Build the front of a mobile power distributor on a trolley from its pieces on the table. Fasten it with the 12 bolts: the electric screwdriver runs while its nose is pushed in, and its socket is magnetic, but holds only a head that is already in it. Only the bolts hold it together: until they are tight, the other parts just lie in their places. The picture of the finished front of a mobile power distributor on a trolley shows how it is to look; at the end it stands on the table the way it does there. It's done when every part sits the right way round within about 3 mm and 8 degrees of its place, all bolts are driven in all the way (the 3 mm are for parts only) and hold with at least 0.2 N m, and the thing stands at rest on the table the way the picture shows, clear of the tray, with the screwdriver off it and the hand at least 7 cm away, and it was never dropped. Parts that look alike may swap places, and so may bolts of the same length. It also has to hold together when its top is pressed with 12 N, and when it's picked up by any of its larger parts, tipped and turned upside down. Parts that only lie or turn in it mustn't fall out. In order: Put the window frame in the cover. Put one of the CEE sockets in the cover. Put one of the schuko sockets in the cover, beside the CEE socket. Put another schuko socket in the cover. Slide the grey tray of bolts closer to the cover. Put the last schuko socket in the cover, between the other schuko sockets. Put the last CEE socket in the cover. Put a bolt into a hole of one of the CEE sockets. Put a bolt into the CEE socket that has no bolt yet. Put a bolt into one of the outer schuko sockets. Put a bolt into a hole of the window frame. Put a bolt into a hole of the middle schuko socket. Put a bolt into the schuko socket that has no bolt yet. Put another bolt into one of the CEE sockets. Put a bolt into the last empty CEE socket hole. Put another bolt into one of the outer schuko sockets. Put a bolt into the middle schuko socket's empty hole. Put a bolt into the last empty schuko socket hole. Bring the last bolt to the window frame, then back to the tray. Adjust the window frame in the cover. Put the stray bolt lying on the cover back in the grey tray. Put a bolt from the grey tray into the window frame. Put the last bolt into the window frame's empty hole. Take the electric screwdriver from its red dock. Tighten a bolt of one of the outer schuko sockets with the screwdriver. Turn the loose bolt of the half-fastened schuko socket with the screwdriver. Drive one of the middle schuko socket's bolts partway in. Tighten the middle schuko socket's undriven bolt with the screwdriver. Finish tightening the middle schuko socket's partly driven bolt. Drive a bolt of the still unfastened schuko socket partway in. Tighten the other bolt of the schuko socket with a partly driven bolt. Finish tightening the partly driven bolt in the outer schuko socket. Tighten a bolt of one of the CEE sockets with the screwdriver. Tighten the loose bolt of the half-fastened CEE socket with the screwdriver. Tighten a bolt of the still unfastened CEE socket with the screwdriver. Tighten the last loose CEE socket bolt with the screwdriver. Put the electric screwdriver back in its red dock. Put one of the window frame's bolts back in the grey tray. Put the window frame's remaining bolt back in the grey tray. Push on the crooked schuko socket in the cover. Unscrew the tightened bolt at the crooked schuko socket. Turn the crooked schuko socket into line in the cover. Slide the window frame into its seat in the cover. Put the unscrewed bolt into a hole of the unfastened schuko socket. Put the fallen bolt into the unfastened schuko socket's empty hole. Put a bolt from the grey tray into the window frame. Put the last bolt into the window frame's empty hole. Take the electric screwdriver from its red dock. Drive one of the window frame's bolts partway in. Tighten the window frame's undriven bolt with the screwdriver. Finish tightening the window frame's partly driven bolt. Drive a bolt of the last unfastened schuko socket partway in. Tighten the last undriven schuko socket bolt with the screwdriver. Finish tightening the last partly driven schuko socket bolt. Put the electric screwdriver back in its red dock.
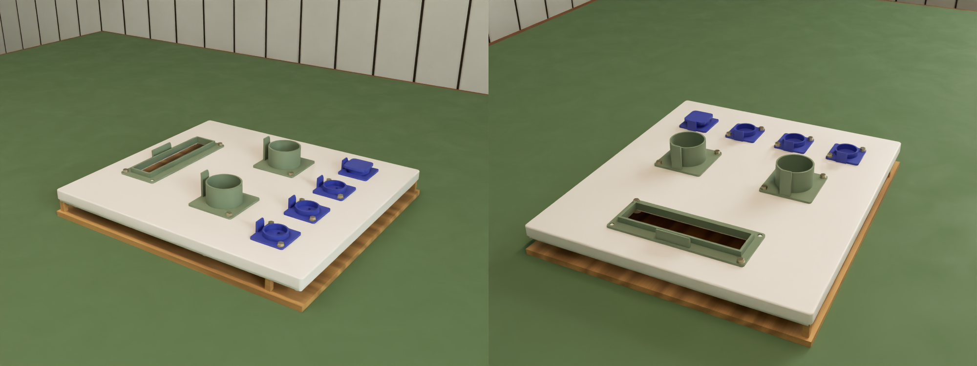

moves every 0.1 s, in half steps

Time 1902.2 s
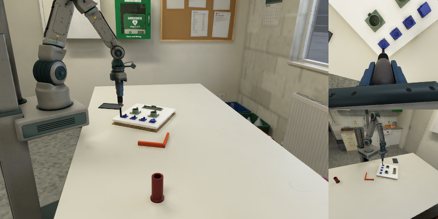C520 R442602579500600500554500416034e392473559

R500506500
hold
R499506499
hold
R497506500
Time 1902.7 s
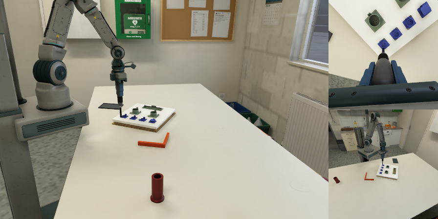C520 R442602579500600500554500416034e393473559

hold
hold
hold
hold
hold
